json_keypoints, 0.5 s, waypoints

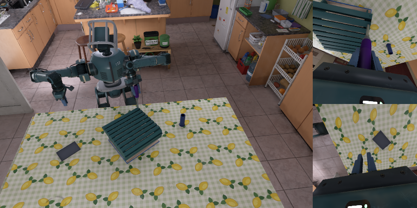R 390 -352 350, 0 0 -100, 99 -17 0, 14. L 433 129 338, 36 11 -93, -30 95 0, 31. Base. Camera 1519 -70 1283, -69 22 -70, 32 95 -2
{"right": {"points": [389.1, -351.9, 470.3, 372.9, -348.8, 350.3, 406.2, -354.6, 350.4]}, "left": {"points": [389.9, 115.4, 449.6, 425.5, 152.7, 338.3, 440.7, 104.5, 338.5]}, "base": [0.0, 0.0, 0.000]}

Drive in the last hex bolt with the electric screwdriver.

{"right": {"points": [390.2, -351.5, 470.9, 374.0, -348.4, 350.9, 407.3, -354.2, 351.0]}, "left": {"points": [390.0, 115.8, 443.7, 430.0, 138.5, 332.4, 436.3, 118.7, 332.5]}}
